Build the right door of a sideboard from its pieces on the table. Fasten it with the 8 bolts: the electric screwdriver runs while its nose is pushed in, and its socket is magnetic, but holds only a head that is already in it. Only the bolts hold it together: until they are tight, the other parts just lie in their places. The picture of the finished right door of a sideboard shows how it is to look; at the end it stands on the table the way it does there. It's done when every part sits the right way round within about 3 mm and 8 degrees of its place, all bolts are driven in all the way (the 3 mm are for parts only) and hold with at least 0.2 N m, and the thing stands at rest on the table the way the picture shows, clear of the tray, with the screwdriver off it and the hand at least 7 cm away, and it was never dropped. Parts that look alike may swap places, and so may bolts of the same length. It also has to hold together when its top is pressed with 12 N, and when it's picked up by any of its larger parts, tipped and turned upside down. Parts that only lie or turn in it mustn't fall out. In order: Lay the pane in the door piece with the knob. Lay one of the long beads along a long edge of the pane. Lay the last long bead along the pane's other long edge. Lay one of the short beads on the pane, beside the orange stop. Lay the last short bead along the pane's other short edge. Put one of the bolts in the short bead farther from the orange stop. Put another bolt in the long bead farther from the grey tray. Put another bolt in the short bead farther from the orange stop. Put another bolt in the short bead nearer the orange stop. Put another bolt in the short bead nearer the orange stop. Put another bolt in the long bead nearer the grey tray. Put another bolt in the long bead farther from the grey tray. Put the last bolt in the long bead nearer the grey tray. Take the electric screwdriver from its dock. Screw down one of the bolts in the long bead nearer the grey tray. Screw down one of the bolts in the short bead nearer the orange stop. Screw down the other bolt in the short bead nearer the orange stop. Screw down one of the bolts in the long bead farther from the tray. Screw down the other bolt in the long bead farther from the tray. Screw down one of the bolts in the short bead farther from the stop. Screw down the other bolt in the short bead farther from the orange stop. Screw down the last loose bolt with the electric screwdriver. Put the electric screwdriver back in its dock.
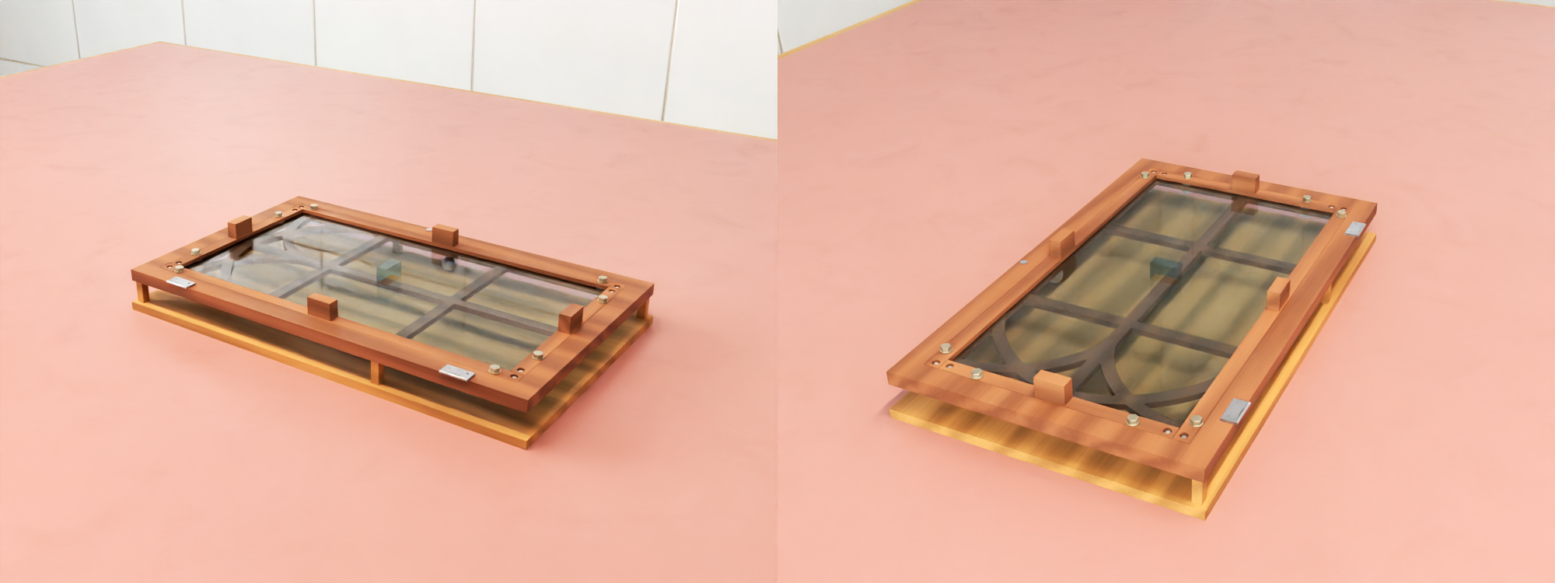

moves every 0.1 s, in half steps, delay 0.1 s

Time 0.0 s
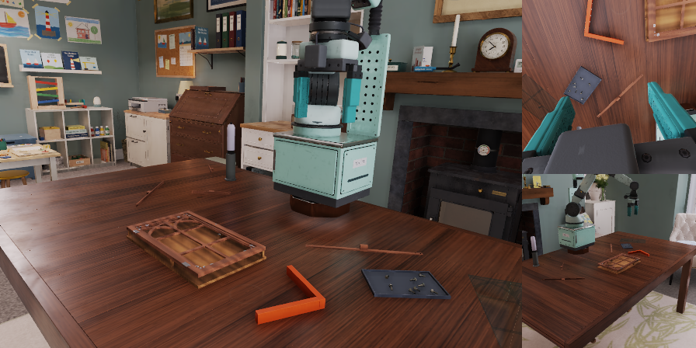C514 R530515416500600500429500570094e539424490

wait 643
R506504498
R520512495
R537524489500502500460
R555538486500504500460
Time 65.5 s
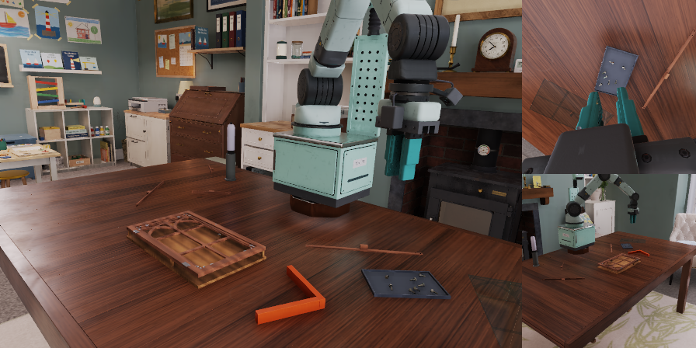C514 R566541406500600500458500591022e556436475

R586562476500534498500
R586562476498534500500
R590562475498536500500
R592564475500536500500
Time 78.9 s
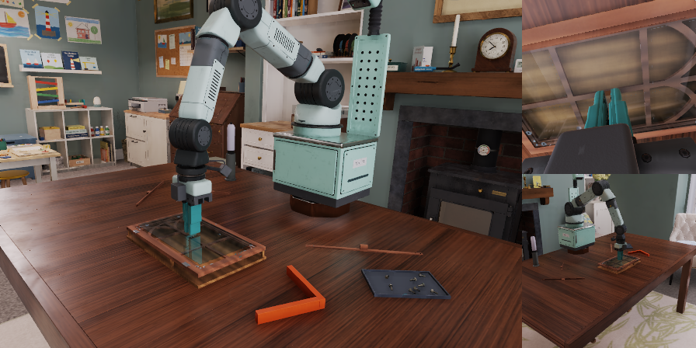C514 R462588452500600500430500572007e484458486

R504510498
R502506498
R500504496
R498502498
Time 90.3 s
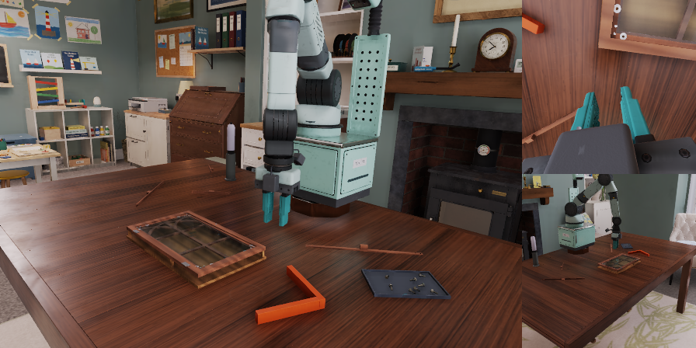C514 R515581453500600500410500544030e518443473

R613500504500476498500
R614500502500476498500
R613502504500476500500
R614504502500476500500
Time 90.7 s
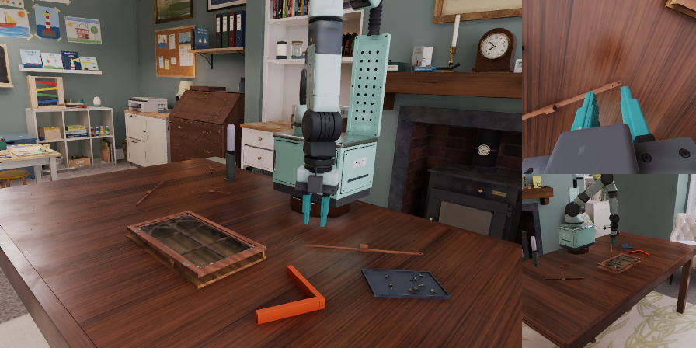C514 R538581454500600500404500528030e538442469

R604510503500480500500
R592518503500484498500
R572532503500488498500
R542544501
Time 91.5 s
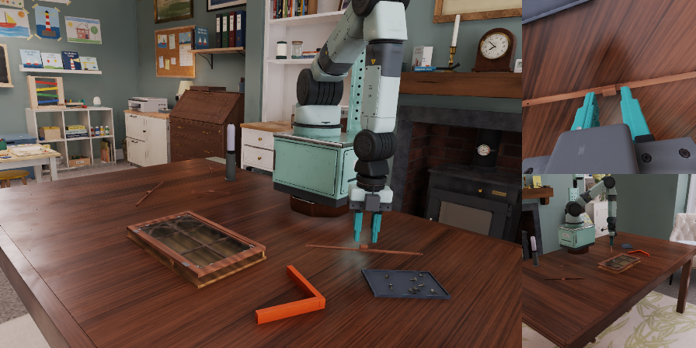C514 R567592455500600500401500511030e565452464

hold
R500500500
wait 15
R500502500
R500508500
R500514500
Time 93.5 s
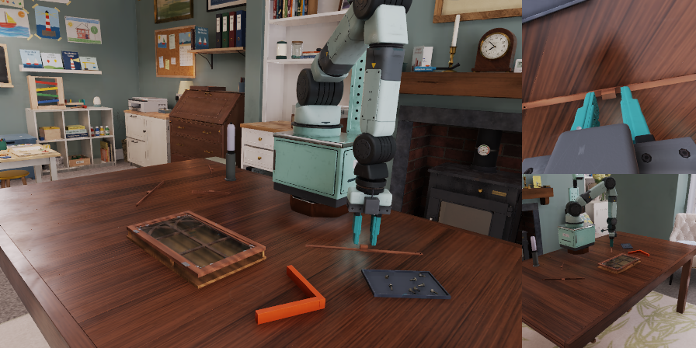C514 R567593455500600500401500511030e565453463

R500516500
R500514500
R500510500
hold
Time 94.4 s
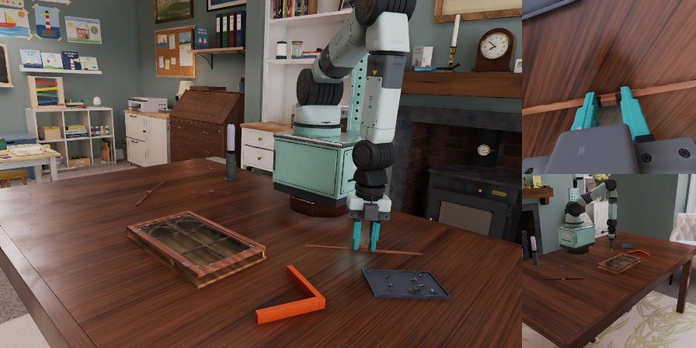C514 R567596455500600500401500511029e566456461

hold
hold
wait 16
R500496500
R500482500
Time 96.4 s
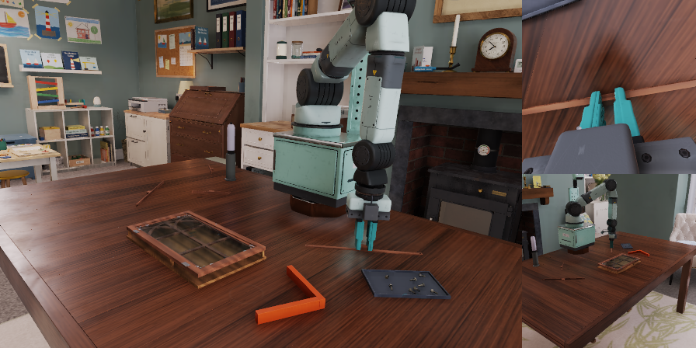C514 R567596455500600500401500511017e566456461

R498464500
R484446499500502500500
R464440497500506500500
R435448495500512500500
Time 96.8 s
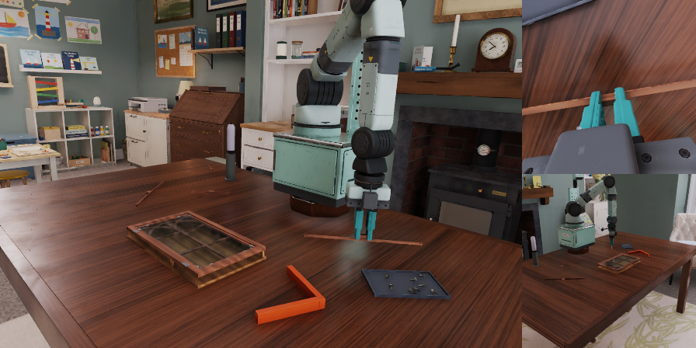C514 R564588455500600500401500512017e563450465

R413466494500518500500
R399480493500524500500
R397492493502526500500
R395496496500526500500
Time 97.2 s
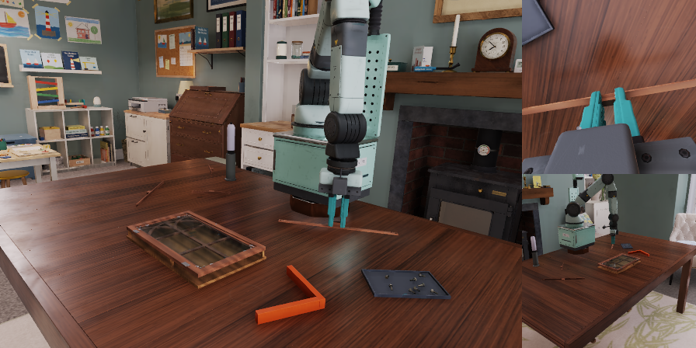C514 R546581453500600500403500526017e546442468

R396498497500526500500
R396498501500526502500
R394498506500526502500
R399496511500524500500
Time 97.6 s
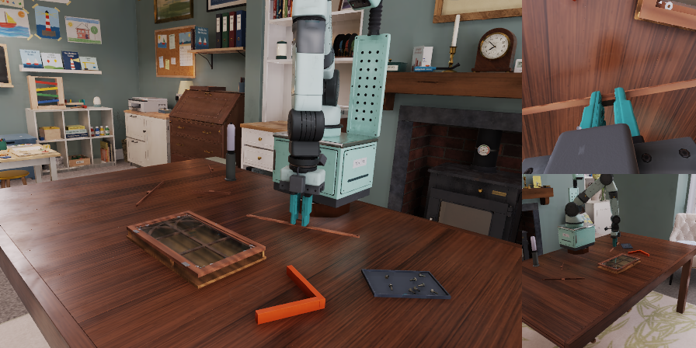C514 R527581453500600500409500542017e528442471

R399496517500526500500e414502536
R397496521500526500500
R398496525500526500500
R400498527500524500500
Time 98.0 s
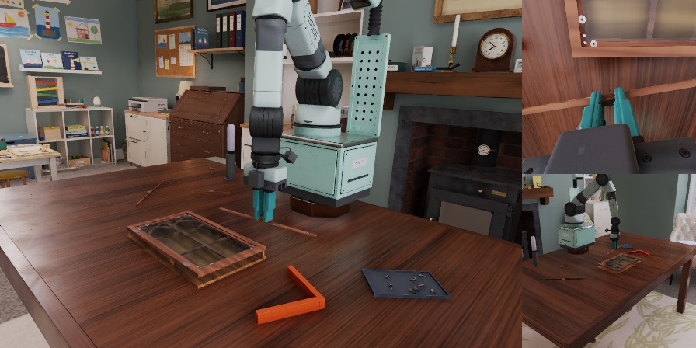C514 R502580457501600500420500560017e510443478

R404502529500522502500
R414506526500518502500
R423512524500512500500
R443522516
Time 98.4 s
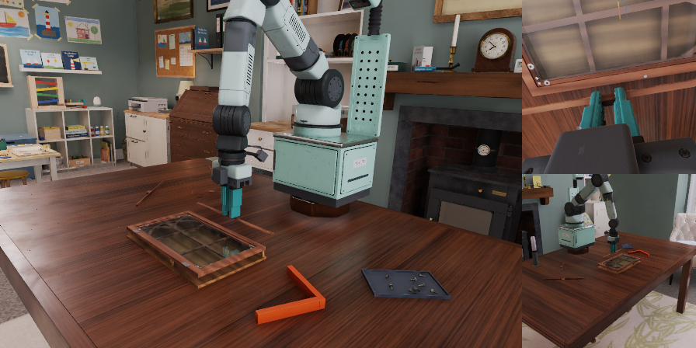C514 R485580462500600500429500570017e496445487

R461530511
R480530505
R494524502
hold
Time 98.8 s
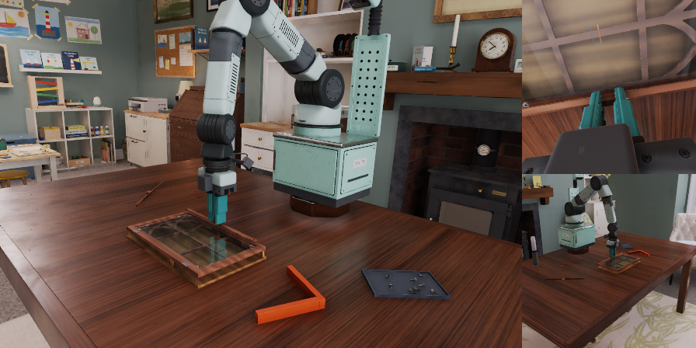C514 R476586465501600500430500572017e489450489

R500504498
hold
R500500500
hold
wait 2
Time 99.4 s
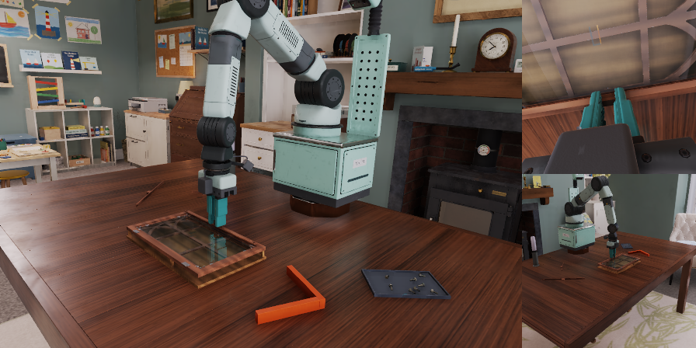C514 R476587465501600500430500572017e489451487

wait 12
R500502500
R500506498
R500508498
R500508496
R500506498
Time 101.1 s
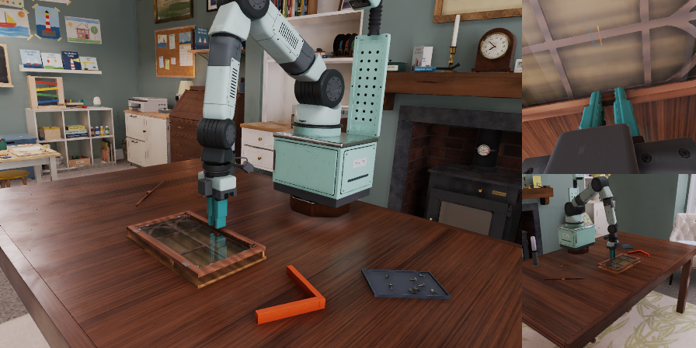C514 R476588464501600500430500572017e488452487

R500504500
hold
R498502504
R498504506
R501504508
R504502504
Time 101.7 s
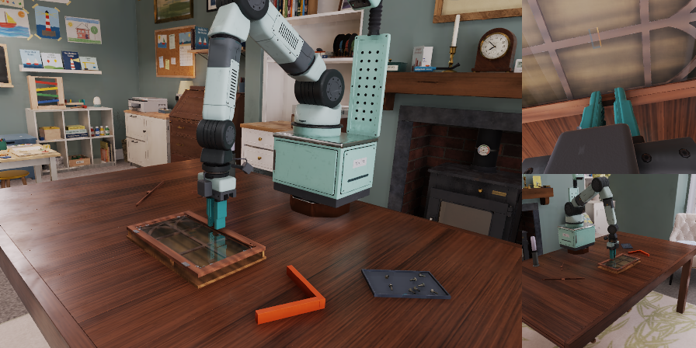C514 R475589464500600500430500572017e488453487

R504504502502502500500
R502504500
R500504500
hold
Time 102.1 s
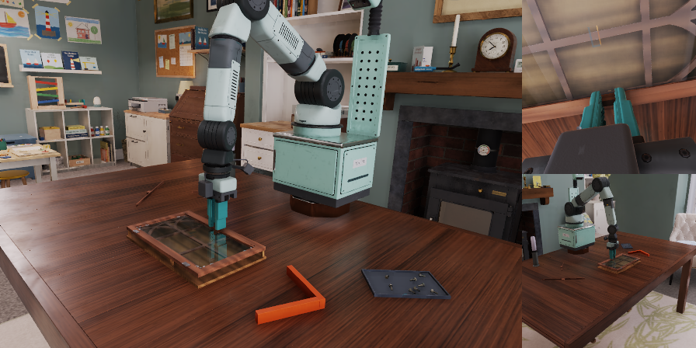C514 R476589465500600500430500572017e489453486

hold
hold
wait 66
R500502500500500500515
R500502500500500500513
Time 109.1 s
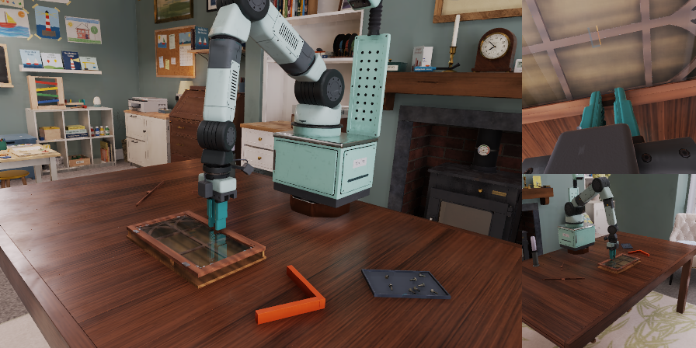C514 R476590465500600501430500572017e489453486

hold
hold
hold
R498486500
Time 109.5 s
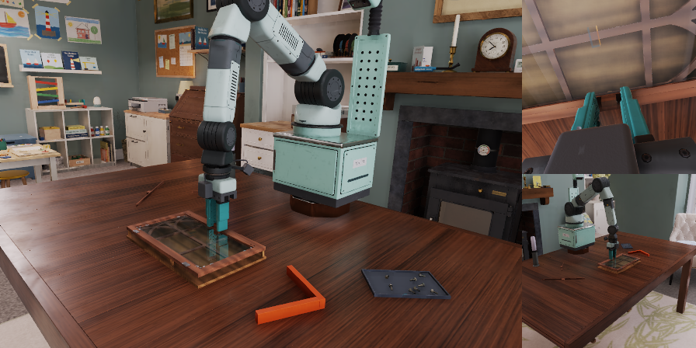C514 R476590465500600501431500572030e488453486

R496470504
R482462523500502500500
R461464547500506500500
R445474570500512500500
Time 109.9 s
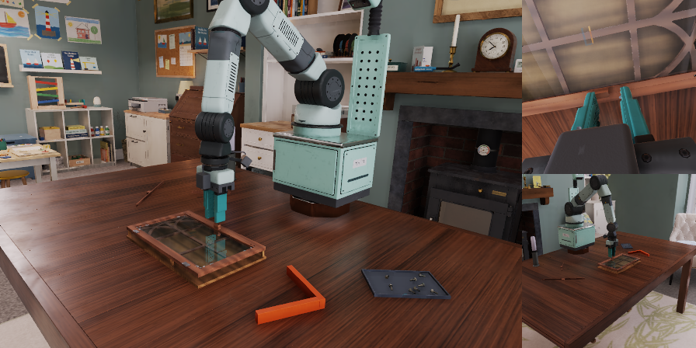C514 R473584468500600500431500573030e489449490

R438486583500518500500
R434494587500522500500
R432498591500524500500
R434500589500526500500
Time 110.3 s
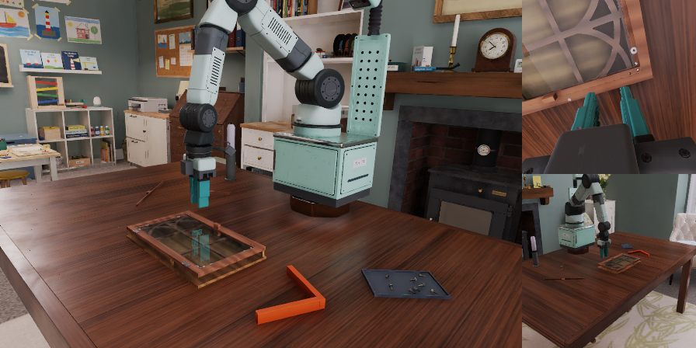C514 R462581482500600500440500580030e482446504

R436500587500526500500
R434500589500526500500
R430502591500526500500
R434502587500524500500
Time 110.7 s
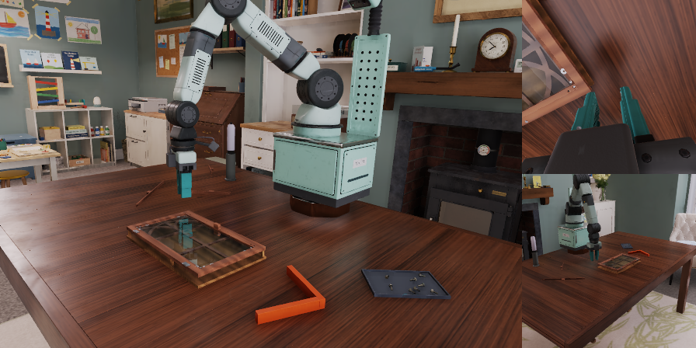C514 R446581504501600500458500591030e475448520

R434502587500526500500
R432502589500526500500
R430502591500526500500
R432502587500526502500
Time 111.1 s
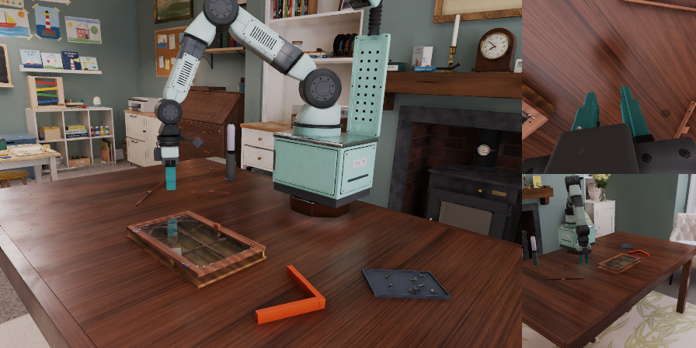C514 R432582522501600499476501597030e470451534

R432500587502526502500e484528559
R434502587502524500500
R432506589500524500500
R439514579500520502500
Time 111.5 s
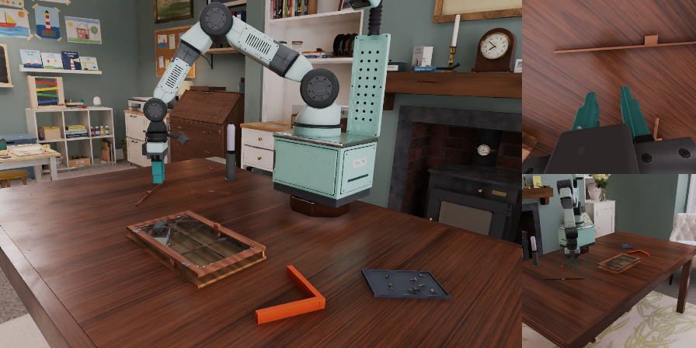C514 R417582541501600500494500600030e467457547

R443524572500516502500
R460536551500508500500
R476544534500504500500
R489544515
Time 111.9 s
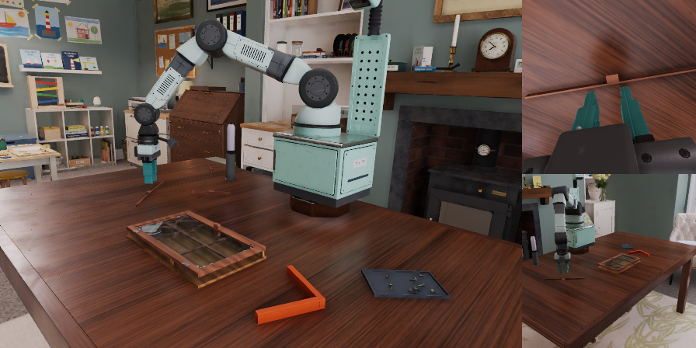C514 R407588554501600499504501600030e463468555

R494534504
R498520498
R500508498
hold
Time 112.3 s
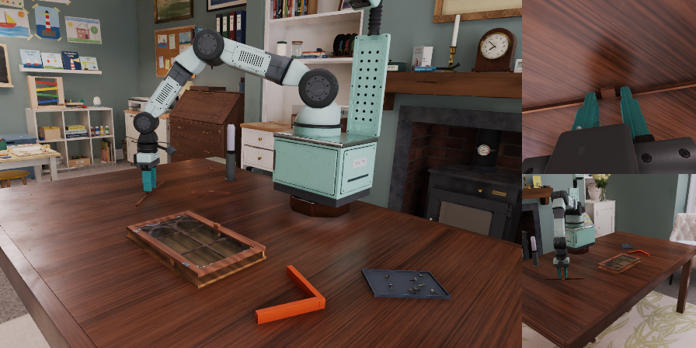C514 R406594555500600499504501600030e461474556

hold
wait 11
R500504500
R500508500
R500508500
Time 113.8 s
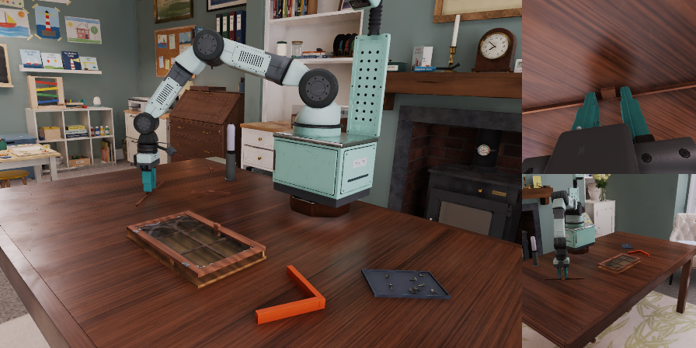C514 R406595555500600499504501600030e460475556

R500506500
R500506500
R502504500
R504504500
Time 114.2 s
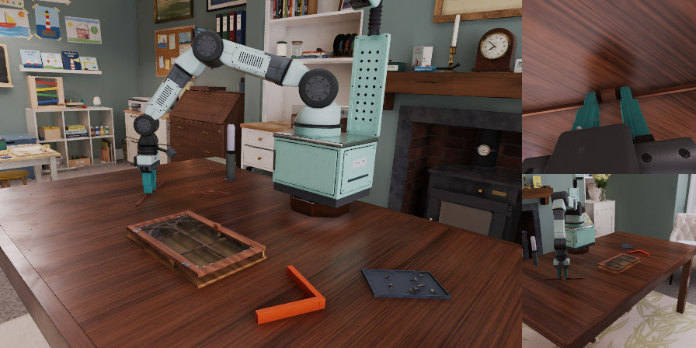C514 R406596555500600500504500600030e460476556

R506504500
R508504499
R510506499
R510506499
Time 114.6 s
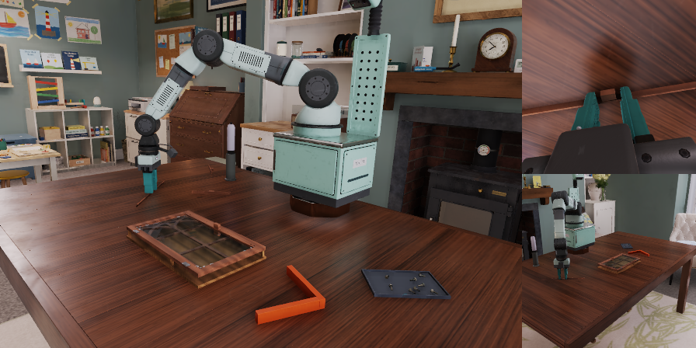C514 R407596555500600500504500600030e460475556

R508506499
R506504500
hold
hold
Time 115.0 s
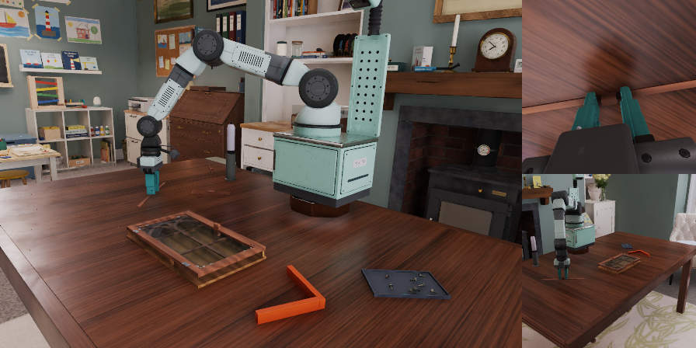C514 R409597555500600499504500600030e460475556

hold
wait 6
R500500500502502500500
hold
R500500500500500500500
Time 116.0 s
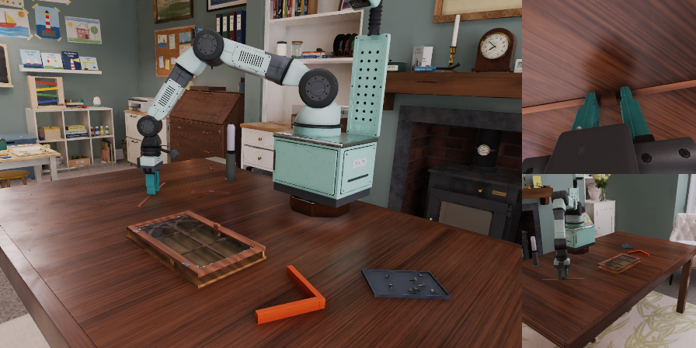C514 R409597555500600500505500600030e460475556

hold
hold
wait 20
R500500500500500500470
hold
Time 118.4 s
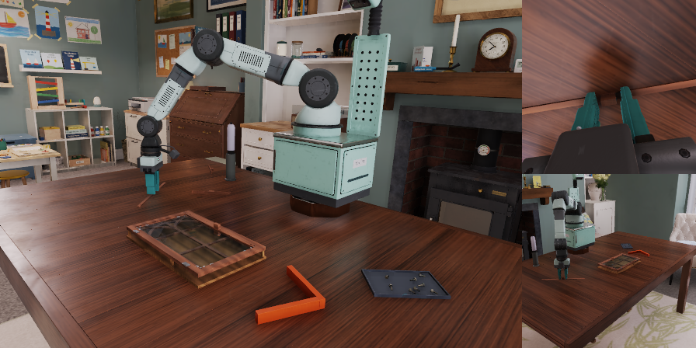C514 R409597555500600500505500600030e460475556

hold
hold
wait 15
R500490500
R500474500
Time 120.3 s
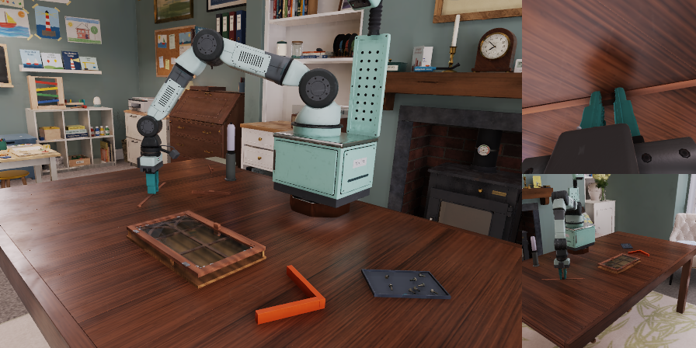C514 R409597555500600500505500600017e460475556

R503454490500502500500
R508440475500506500500
R515442453500516500500
R521456434500526498500
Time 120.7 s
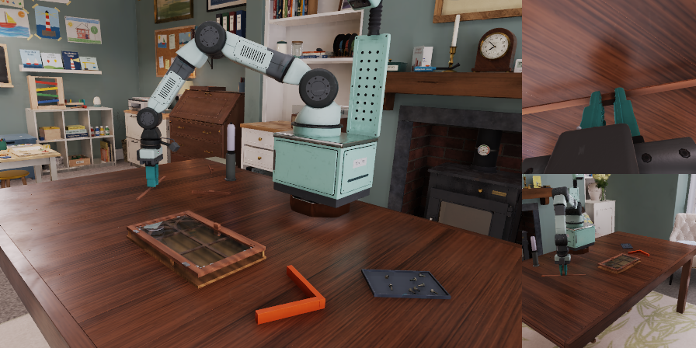C514 R409588553500600500507500600017e463467554

R525476432500532498500
R523486436500536500500
R522494442500538500500
R522498440500538500500
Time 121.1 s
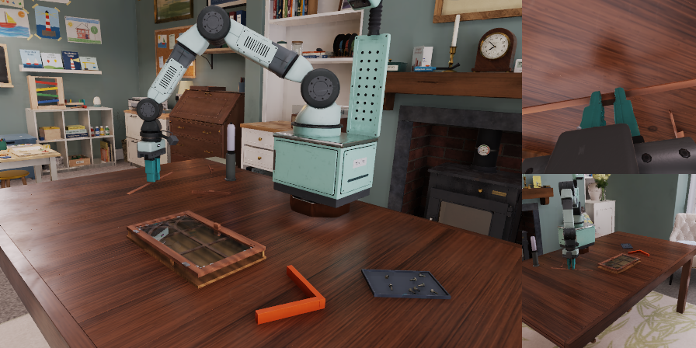C514 R414582539500600500529500596017e465459543

R520500440500538500500
R520502442500536500500
R520500444500536500500
R520498444500538500500
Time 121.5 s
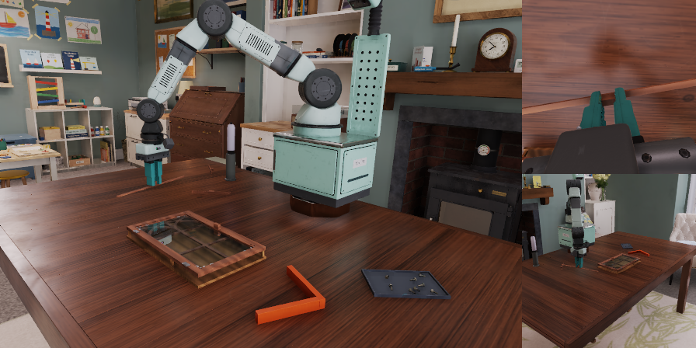C514 R418581527500600500554500584017e467457532

R520498444498538500500
R520498444498538500500
R520498442500538500500
R520498442500536500500
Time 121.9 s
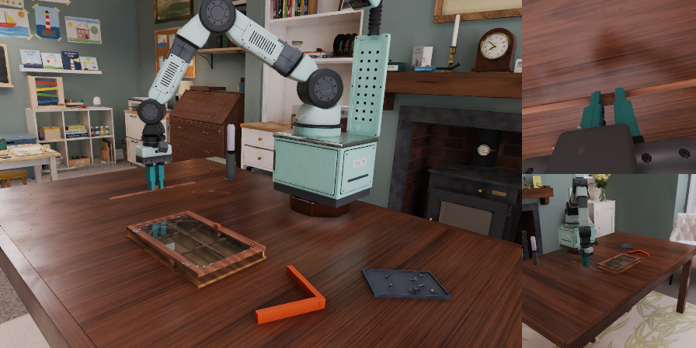C514 R423581516500600499575500566017e469455521

R520500442500538500500
R518500443500538500500
R518500443500536500500
R520498442500536500500
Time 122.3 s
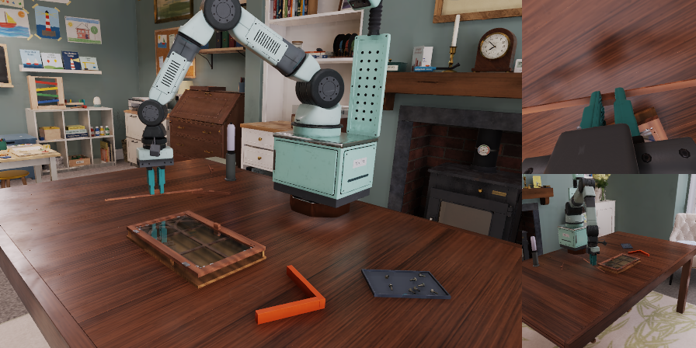C514 R427581503500600500590500543017e473455510

R520498442500538500500e519500459
R520498442500538500500
R520500442498538500500
R520500442500538500500
